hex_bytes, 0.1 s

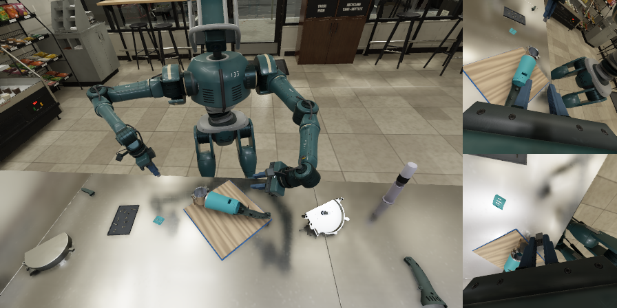R -372 686 673, 24 97 4, -38 5 92, 14. L 55 625 541, -70 58 42, 26 -34 90, 32. Base. Camera 1618, -4 67 74, 100 6 0

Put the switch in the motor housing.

72273D81A82B7A3758FFF7FA7F1884800800800B64800800800
